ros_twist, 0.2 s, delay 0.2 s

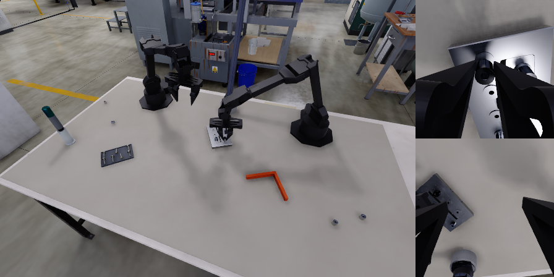R 337 -111 258, 1 -4 -100, -5 -100 4, 66. L 291 62 48, -1 -1 -100, 26 -96 0, 15. Camera 967 231 738, -66 -25 -71, -34 94 -2

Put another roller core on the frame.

right_twist: {linear: {x: 0.000, y: 0.000, z: 0.000}, angular: {x: 0.00, y: 0.00, z: 0.00}}
right_gripper: {position: 0.066}
left_twist: {linear: {x: -0.004, y: 0.006, z: -0.008}, angular: {x: 0.04, y: 0.03, z: 0.00}}
left_gripper: {position: 0.010}
